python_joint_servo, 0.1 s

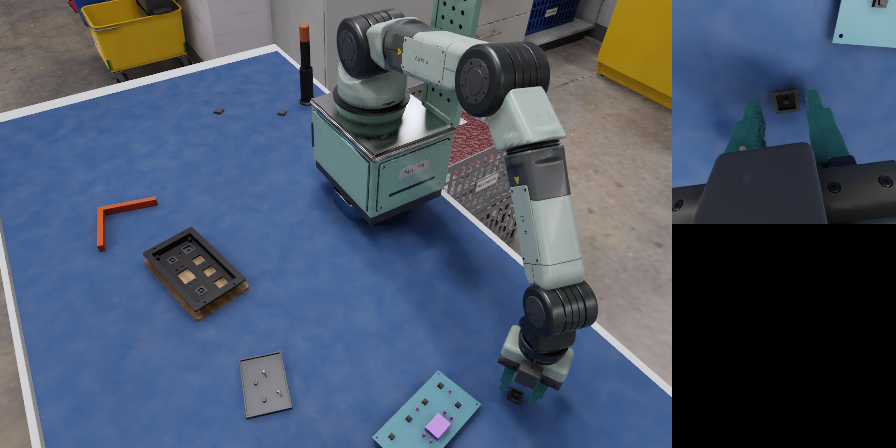R joints -87 69 -9 69 12 43 46, 84 563 796, 0 -1 -100, 48 -88 1, 39. Camera 575 795 1602, -37 -62 -69, -86 51 0
arm.servo_j([-1.516, 1.213, -0.155, 1.202, 0.216, 0.743, 0.798])
arm.gripper.move(0.039)

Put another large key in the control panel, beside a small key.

arm.servo_j([-1.518, 1.233, -0.158, 1.198, 0.223, 0.720, 0.815])
